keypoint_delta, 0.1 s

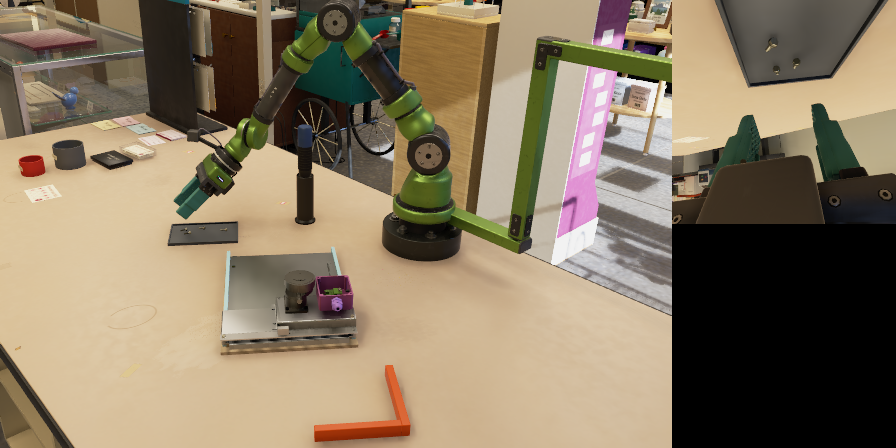R -321 595 1305, -69 69 -22, 30 0 -95, 50. Camera 658, 1 44 90, 100 -2 0

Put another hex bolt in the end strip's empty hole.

R501508498511499463487499540
